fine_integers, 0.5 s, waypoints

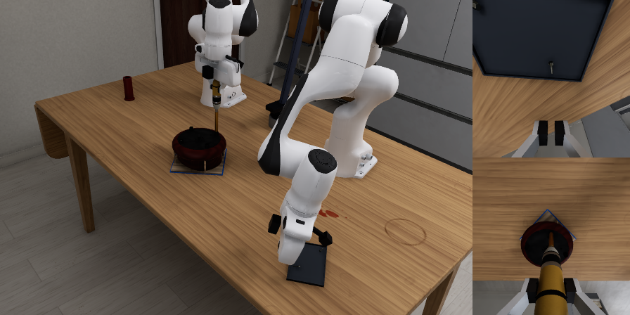R 362 19 272, 3 0 -100, 0 100 0, 29. L 582 557 71, 16 -18 -97, 76 65 0, 8. Camera 1236 1090 859, -57 -63 -53, -75 66 3
36189,1877,27222,-40,31088,6,2942,58202,55732,7069,12158,26481,-1465,800

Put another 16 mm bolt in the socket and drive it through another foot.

36199,1880,26611,-23,31111,61,24,58202,55738,7070,12156,26482,-1465,900
